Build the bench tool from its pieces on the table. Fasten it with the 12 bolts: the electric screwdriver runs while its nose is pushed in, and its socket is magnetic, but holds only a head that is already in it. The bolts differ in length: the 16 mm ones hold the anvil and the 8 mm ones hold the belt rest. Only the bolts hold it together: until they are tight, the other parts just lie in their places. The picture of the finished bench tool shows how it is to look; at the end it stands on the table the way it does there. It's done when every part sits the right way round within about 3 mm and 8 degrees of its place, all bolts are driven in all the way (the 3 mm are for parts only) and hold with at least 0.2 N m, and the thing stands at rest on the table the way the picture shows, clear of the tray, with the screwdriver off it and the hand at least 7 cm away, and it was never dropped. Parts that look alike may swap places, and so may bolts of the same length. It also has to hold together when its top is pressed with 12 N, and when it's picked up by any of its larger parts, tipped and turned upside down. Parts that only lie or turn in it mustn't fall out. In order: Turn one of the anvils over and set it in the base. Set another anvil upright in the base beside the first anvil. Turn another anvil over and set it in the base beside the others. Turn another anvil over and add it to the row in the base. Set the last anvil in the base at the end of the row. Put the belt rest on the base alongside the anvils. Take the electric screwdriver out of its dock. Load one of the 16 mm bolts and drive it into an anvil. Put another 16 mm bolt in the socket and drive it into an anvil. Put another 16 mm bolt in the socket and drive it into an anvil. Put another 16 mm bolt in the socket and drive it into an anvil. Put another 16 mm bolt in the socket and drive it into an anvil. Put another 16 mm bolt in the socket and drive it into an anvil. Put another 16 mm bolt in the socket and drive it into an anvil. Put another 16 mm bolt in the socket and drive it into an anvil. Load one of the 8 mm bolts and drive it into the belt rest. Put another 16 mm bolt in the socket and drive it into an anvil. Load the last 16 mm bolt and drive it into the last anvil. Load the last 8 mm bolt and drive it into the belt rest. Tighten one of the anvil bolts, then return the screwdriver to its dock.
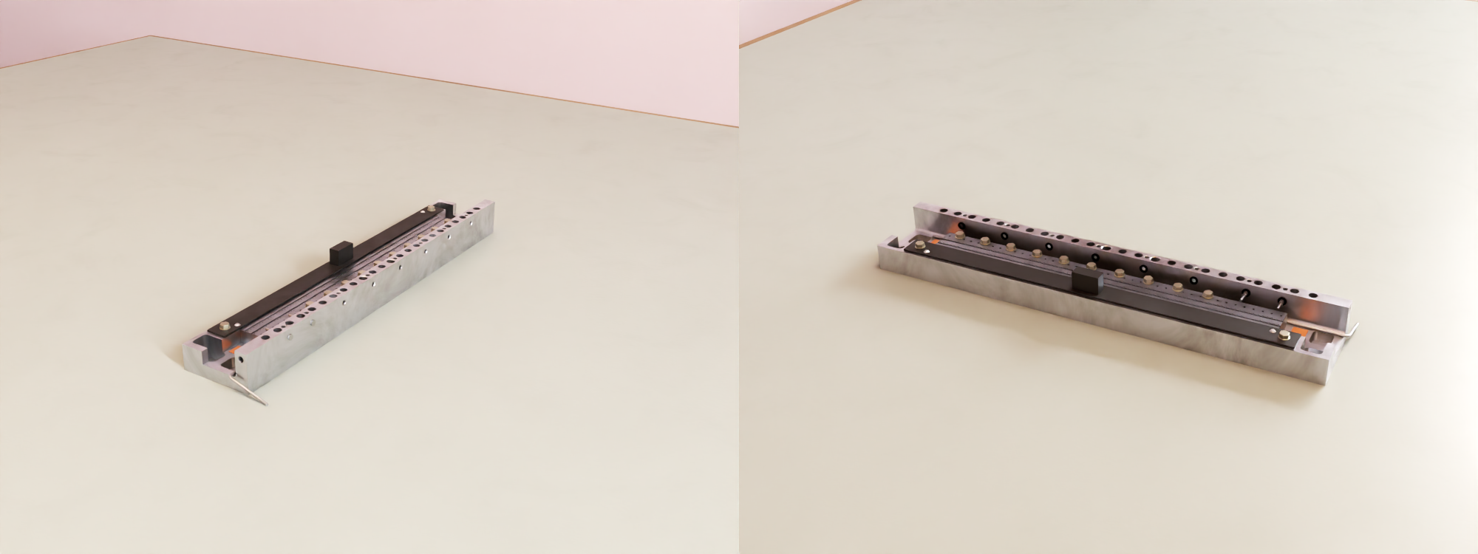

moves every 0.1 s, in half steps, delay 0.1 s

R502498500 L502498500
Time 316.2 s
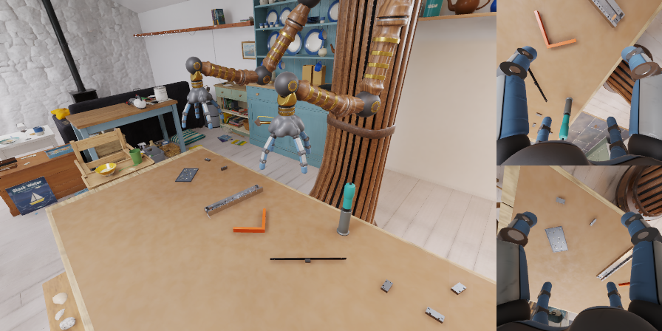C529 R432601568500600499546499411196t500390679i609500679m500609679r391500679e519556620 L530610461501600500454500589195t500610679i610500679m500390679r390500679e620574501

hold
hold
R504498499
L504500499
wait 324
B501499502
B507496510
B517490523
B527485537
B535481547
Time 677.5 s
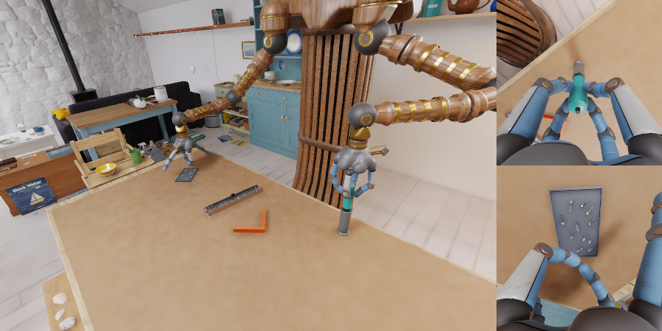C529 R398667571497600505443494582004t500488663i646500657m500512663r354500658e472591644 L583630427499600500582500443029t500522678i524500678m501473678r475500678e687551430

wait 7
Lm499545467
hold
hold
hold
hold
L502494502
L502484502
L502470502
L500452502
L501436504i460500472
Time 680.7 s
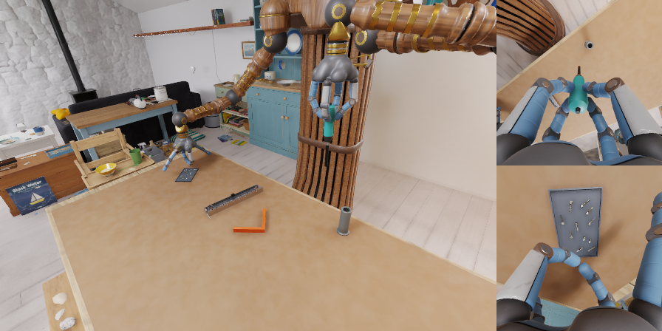C529 R398667571497600505443494582004t500488663i646500657m500512663r354500658e472590643 L563561439500600500582500443029t500522678i524499678m500473678r475500678e660510406

L418468548t501470480m499546466
L415478551t501470480
L415490553t501470480e383476488
L417494550t501470480
R502498502 L416496546i461501473r542496470
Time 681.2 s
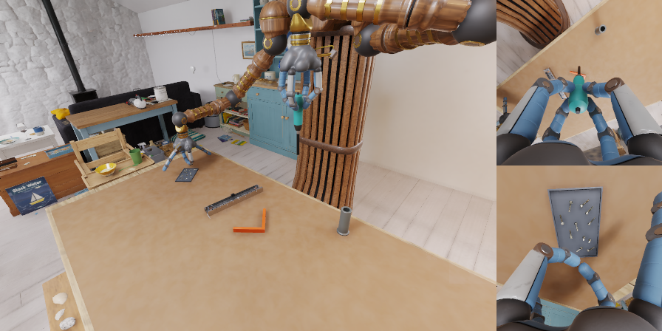C529 R398667571497600505443494582004t500488663i646500657m500512663r354500658e472592644 L537553453500600500582500443029t500522678i524499678m501473678r475500678e628500399

L414498549t501470481e389488507
L414498549t501470481
L416498546
L416496546t501470480m497546466e399492524
L414496547t501470480i461499472
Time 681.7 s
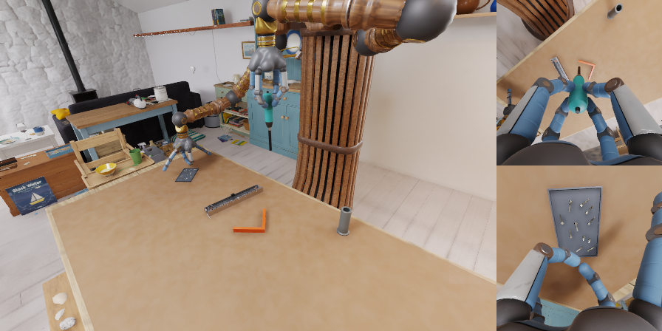C529 R398667571497600505443494582004t500488663i646500657m500512663r354500658e472592644 L512554466501600500582500443029t500522678i524500678m502473678r476499678e597496402

L414496549t501470480r541498470
L416498548t501470480e408494538
L418498548t501470480m496546465
L418498548t501470480
L418498548t501470480i461499473e416500548
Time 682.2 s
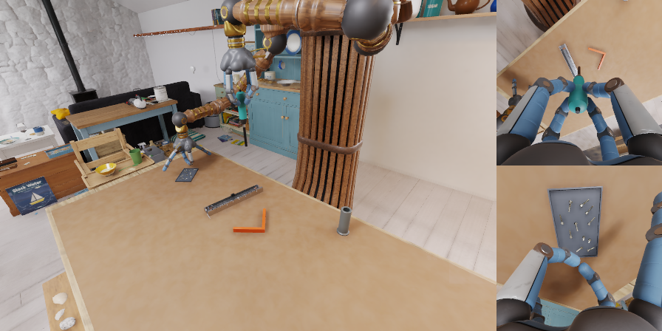C529 R398667571497600505443494582004t500488663i646500657m500512663r354500658e472592644 L488554479501600501582500443029t500522678i524500678m502473678r476499678e570494412

L416498546t501470480
L416498546t501470480i461499473m496546465
L416498546t501470480e425500561
L419498544t501470480
L426496538499500504500t501470480
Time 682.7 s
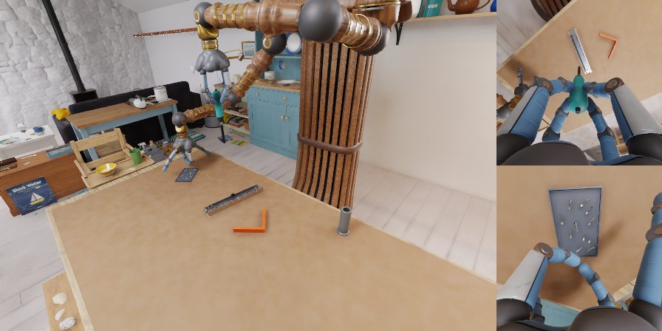C529 R398667571497600505443494582004t500488663i646500657m500512663r354500658e472592644 L464554492501600501582499443029t500522678i524499678m501473678r476500678e548494427

L437498532t501470480e448502554
L449498527t501470480
L459496521t501470480
L470496513t501470480
L483496506t501470480
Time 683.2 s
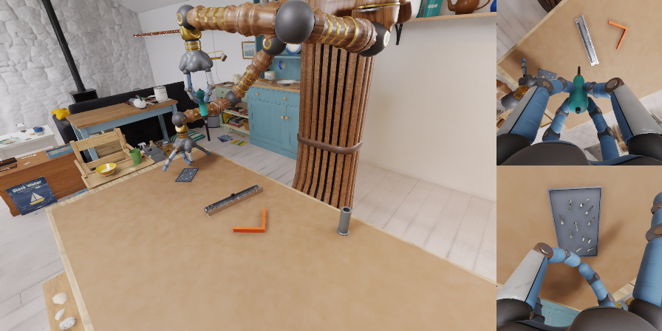C529 R398667571497600505443494582004t500488663i646500657m500512663r354500658e472592644 L449554500500600500582500443029t500522678i524499678m501473678r476500678e534494441

Lt501470480
L502496500t501470480r542496470
Lt501470480i462500474
Lt501470480
Lt501470480
Lt501470480
Lt501470480
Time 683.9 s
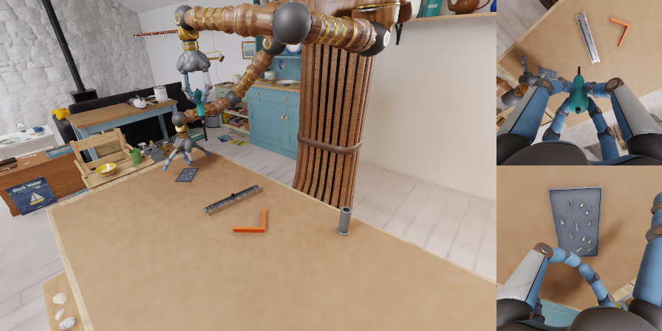C529 R398667571497600505443494582004t500488663i646500657m500512663r354500658e472592644 L446554501499600500582500443029t500522678i524499678m501473678r476500678e533495443

Lt501470480
Lt501470480
Lt501470480r541495470
Lt501470480
Lt501471480m497547464
Lt501471480
Lt501471480
Lt501471480
Lt502471480
Lt502471480
Lt502471481
Lt502471481
Lt502471481
Lt502471480
Lt502471480
Lt502471480
Lt502471480
Lt502471480
Lt502471480
Lt502471480m496547463
Lt502471480
Lt502471480
Lt502471481r541494470
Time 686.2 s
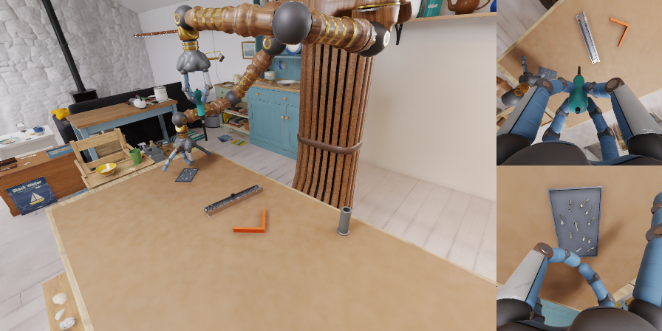C529 R398667571497600505443494582004t500488663i646500657m500512663r354500658e472592644 L446554501499600500582501443029t500522678i524499678m501473678r475500678e533495443

Lt502471481
Lt502471481
Lt502471481
Lt502471481i463500475
Lt502471481
Lt502471481
Lt502471481
Lt502471481
Lt502471481
Lt502471481i463501475
Lt502471481
Lt502471481
Lt502471481m496548462
Lt502471481
Lt502471481
Lt502471481
Lt502471481
Lt502471481
Lt502471481
Lt502471481
R502502502 Lt502471481r541494471
R502520502500502500500 Lt502471481
R502534502 Lt502471481
R502536500 Lt502471481
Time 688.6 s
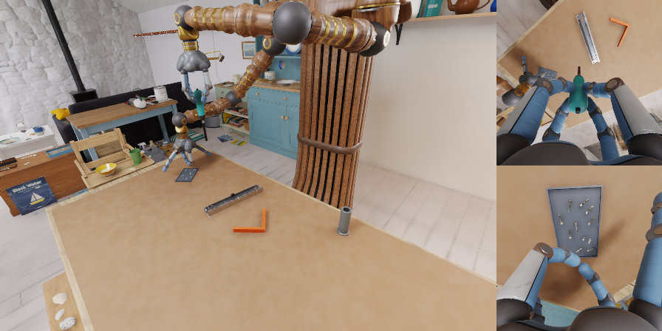C529 R398669571497600505444494582004t500488663i646500657m500512663r354500658e472593644 L446554501499600500582501443029t500522678i524499678m501473678r476500678e533495443

R500530502 Lt502471481
R502524502 Lt502471481
R502518502e496500493 Lt502471481
R502512502 Lt502471481
R502508502 Lt502471481
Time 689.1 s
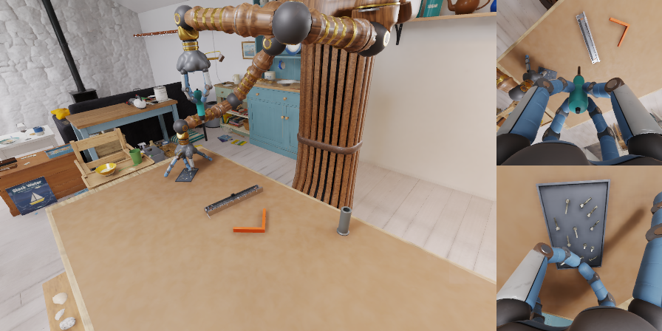C529 R398678572497600505444494583004t500488663i646500657m500512663r354500658e474595642 L446554501499600500582501443029t500522678i524499678m501473678r476500678e533494443

R504508499 Lt502471481
R502506500 Lt502471481m496548461
Lt502471481
R502500502 Lt502471481
Rt500503501m500496500 Lt502471481
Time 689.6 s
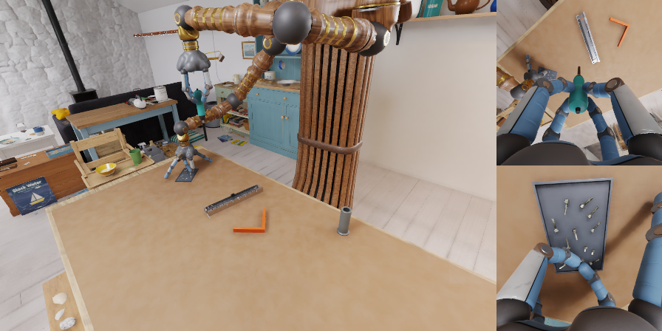C529 R398680572497600505444495583003t500489662i646500657m500512663r354500658e474595641 L446554501499600500582501443029t500522678i524499678m501473678r475500678e533494443

Rt500504501m500495500 Lt502471481
Rt500504501 Lt502471481i463500476r541493471
Rt500499500m500499499 Lt502471481
Rt500501498i495500504m500497497r505500504 Lt502471481
Ri492500506r508500506 L504496499t502472481
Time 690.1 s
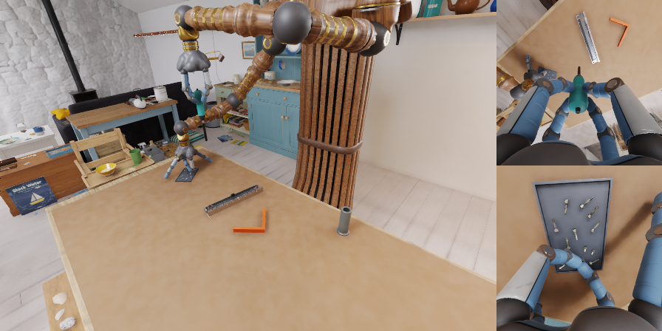C529 R397680572497600505444494583000t500492662i646500657m500508662r354500658e474595641 L446554501499600500582501443029t500522678i524499678m501473678r475500678e533495443

Ri492500506r508500506 Lt502472481
Rt500502500i493500505r508500506 Lt502472481
Ri495500504r506500505 Lt502472482
Ri495500504r506500504 Lt502472482
Rt500501499i495500504r507500505 Lt502472482
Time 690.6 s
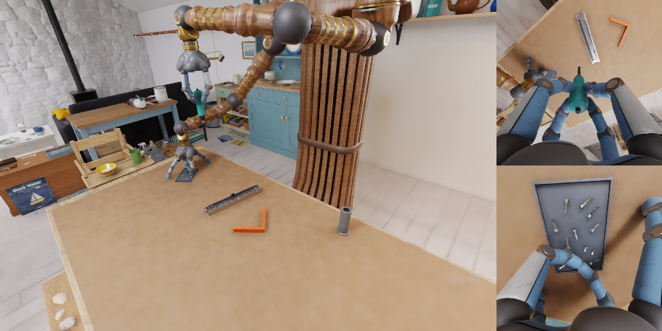C529 R398680572497600505444494583000t500493662i635500665m500509662r365500666e474595641 L446554501499600500582501443029t500522678i524499678m501473678r475500678e533495442

Ri494500504r508500505 Lt502472482
R502498502i493500505 Lt502472481
R504496501i492500505 Lt502471481
R504494501r507500504 Lt502472482
R502494500m500498499 Lt502472482
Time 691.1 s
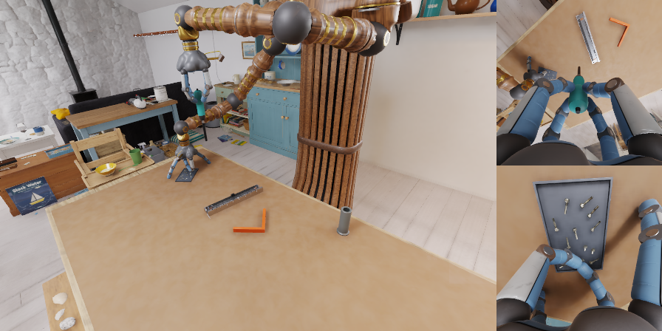C529 R398679572497600505444494583000t500493662i632500668m500508662r369500668e474595641 L446554501499600500582501443029t500522678i524499678m501473678r475500678e533495443

R502494500 Lt502472482
Lt502472482
Lt502472481
Lt502472481
Lt502472481m496548460
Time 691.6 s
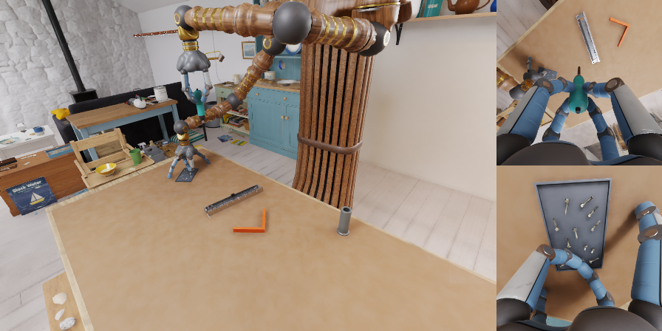C529 R398679572497600505444494583000t500493662i629500670m500508662r372500670e474595641 L446554501499600500582501443029t500522678i524499678m501473678r475500678e533495442

Rt500502499 Lt502472481
Rt500501499 Lt502472481
R502496502i499500501m500499500r500500501 Lt502472481
R502492500i501500499r498500499 Lt502472481
R502490500i504500498m500500501r496500498 Lt502472481
R502486500t500501500i506500497r495500496 Lt502472481
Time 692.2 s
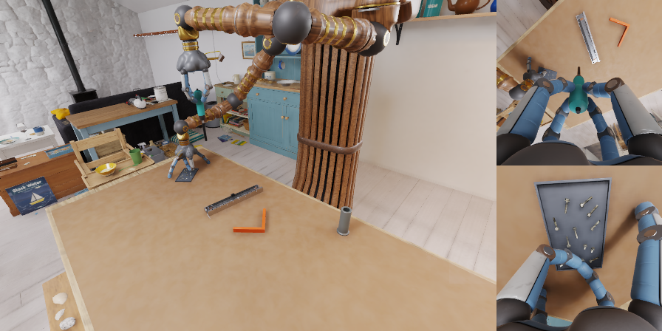C529 R398678572497600505444494583000t500493662i628500670m500508662r372500671e474595641 L446554501499600500582501443029t500522678i524499678m501473678r475500678e533494442

R502484500i506500496r494500496 Lt502472481
R504484499i504500497r495500496 Lt502472481
R504484501i504500496m500499499r495500497 Lt502472481
R502482502e488492502 Lt502472481i464500476
R502478502i503500498r497500498 Lt502472481
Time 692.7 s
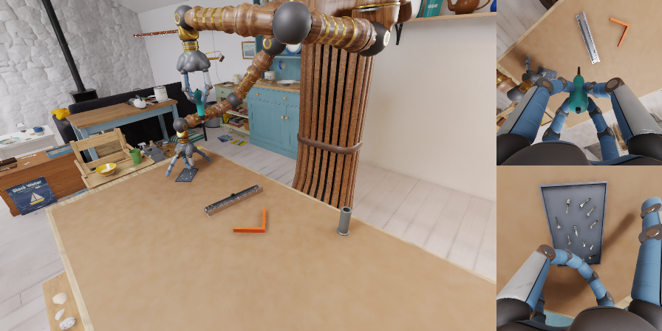C529 R398675572497600505444494583000t500493662i636500665m500508663r364500665e474595642 L446554501499600500582501443029t500522678i524499678m501473678r475500678e533494442

R502472502 Lt502472481
R502468502i501500499 Lt502472481
R504470499r499500499 Lt502472481
R504478499i501500499r499500499 Lt502472481
Lt502472481
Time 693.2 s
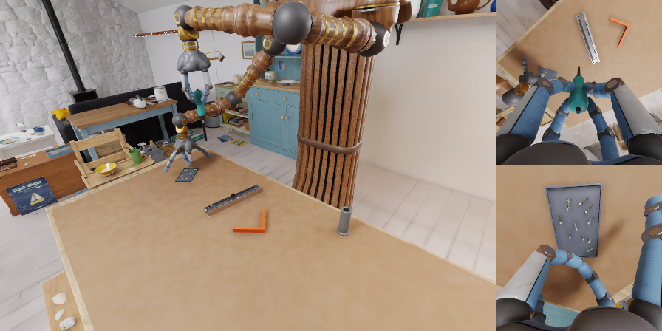C529 R398669572497600505444494583000t500493662i639500663m500508663r361500663e473593644 L446554501499600500582501443029t500522678i524499678m501473678r475500678e533495442

Lt503472481
Lt503472481
Lt503472481m495549460
Rr499500500 Lt503472481
Lt503472481r541492471
Lt503472481
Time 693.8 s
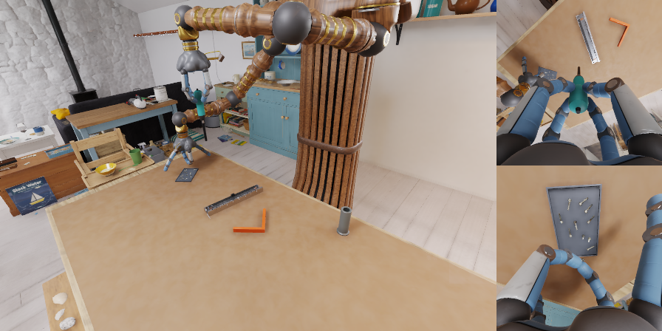C529 R398667572497600505444494583000t500493662i640500662m500508663r359500662e473593644 L446554501499600500582501443029t500522678i524499678m500473678r475500678e533495442

Rr499500499 Lt503472481
Lt503472481
Rr498500498 Lt503472482
Lt503472482
Lt503472481
Lt503472481
Lt503472481
Lt503472481
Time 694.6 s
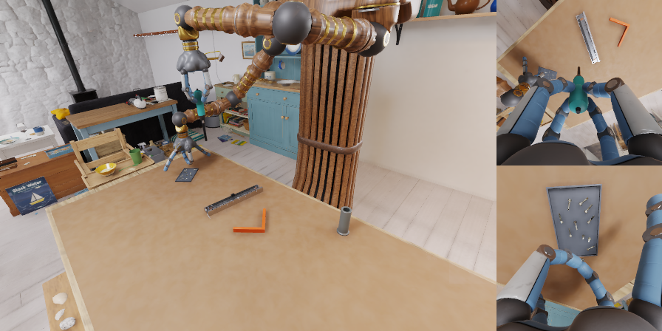C529 R398667572497600505444494583000t500493662i640500662m500508663r361500663e473593644 L446554501499600500582501443029t500522678i524499678m501473678r475500678e533495442

Lt503472481
Lt503472481
Lt503472481
Lt503472481
Lt503472481
Lt503472481
Lt503472481
Lt503472481
Lt503472481i464500477
R502494500 Lt503472481m495549459
R502482500 Lt503472481
R503470497498500498500e488488502 Lt503472481
R508456490493492495500 Lt503472481
R515450483486482491500 Lt503472481
R522458471472470482500 Lt503472481r540492471
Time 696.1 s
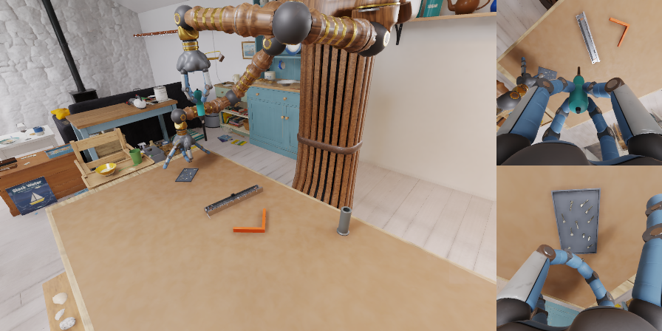C529 R398662571499600502442497581000t500493662i640500662m500508663r361500663e471591645 L446554501499600500582501443029t500522678i524499678m500473678r475500678e533495442

R528468459462460475500 Lt503472481
R529474455456456475500e491494496 Lt503472481
R529478453450456478500 Lt503472481
R531478455447458483500 Lt503472481
R535480454446460485500 Lt503472481
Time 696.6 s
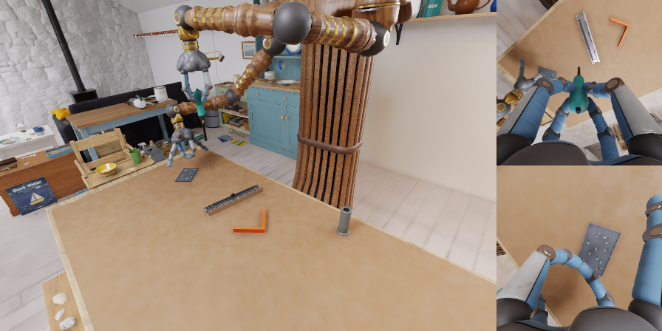C529 R406653559522593472420534550000t500493662i640500662m500508663r361500663e471590646 L446554501499600500582501443029t500522678i524499678m500473678r475500678e533495442

R535478452444462487500 Lt503472481
R533478452441464490500 Lt503472481
R531478453439466492500 Lt503472481
R533478452438470497500e498518462 Lt503472481
R535480452436474499500 Lt503472481
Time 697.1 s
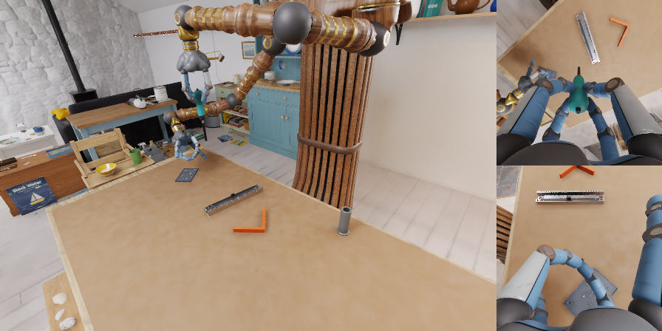C529 R415646545547566441416555494000t500493662i640500662m500508663r361500663e473596639 L446554501499600500582501443029t500522678i524499678m500473678r475500678e533495442

R535480454436478499500 Lt503472481
R537480451434482500500 Lt503472481
R536482449433488502500 Lt503472482
R536484449433492504500 Lt503472482
R538482447433494504500 Lt503472481
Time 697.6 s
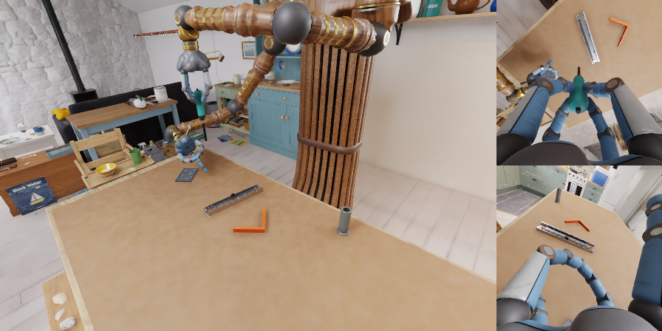C529 R424639531560523424422535449000t500493662i640500662m500508663r361500663e476603626 L446554501499600500582501443029t500522678i524499678m500473678r475500678e533494442

R545480441435498503500 Lt503472481
R550478436444500504500e513520444 Lt503472481
R553480433464502504500 Lt503472482
R552482436486502501500 Lt503472482
R546486445496500499500 Lt503472481
